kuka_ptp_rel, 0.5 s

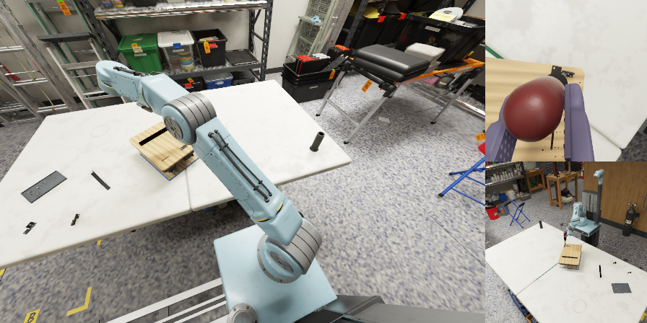R joints -29 49 8 47 -79 114 -144, 656 247 288, 21 -55 -81, -64 -70 30, 35. Torso joints 451. Base. Camera 10 158 673, 59 -21 -78, -34 -94 0

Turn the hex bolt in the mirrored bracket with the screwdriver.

PTP_REL {A1 10.10, A2 -10.75, A3 12.05, A4 19.50, A5 6.15, A6 -18.21, A7 19.46}
GRIP(25.0)
SET_torso({t1 1.5})
